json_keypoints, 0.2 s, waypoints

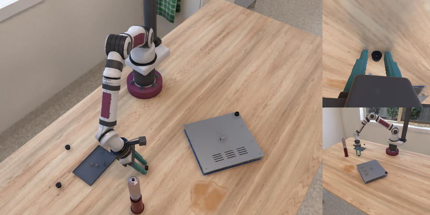R 283 -338 19, 35 29 -89, -64 77 0, 29. Camera 638 -694 986, -39 50 -77, 78 62 1
{"arm": {"points": [241.9, -372.6, 126.2, 299.2, -356.5, 19.2, 267.6, -318.8, 19.2]}}

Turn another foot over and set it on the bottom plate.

{"arm": {"points": [258.4, -356.6, 135.8, 300.8, -353.7, 20.9, 269.1, -316.0, 20.7]}}
